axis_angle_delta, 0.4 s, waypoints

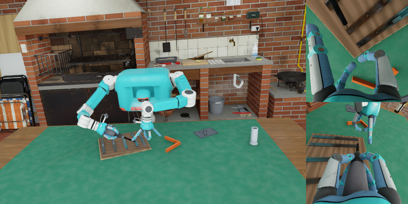R 525 -117 871, -15 85 -50, 89 -11 -45, 23, tips 0 -17 123, 17 0 123, 0 19 122, -19 0 123. L 503 75 825, 4 -8 -100, -86 -51 1, 12, tips 0 13 111, 95 0 109, 0 -12 111, -93 0 112. Base. Camera 1813 335 1543, -93 -14 -33, -13 99 -7

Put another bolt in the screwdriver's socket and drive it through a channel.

right position: -8.0 3.1 3.8; rotation: -0.99 -0.16 0.02 23.0; gripper: 0.8; thumb: 0.1 2.1 -1.3; index: -3.1 -0.5 -2.2; middle: 0.6 -2.8 -1.7; ring: 2.6 -0.5 -1.6
left position: -4.6 9.3 0.2; rotation: 0.01 0.09 1.00 38.7; gripper: 1.3; thumb: 0.0 0.0 0.0; index: 0.2 0.0 -0.2; middle: 0.0 -0.1 0.0; ring: -0.5 0.0 -0.4
base: 0.0 0.0 0.0
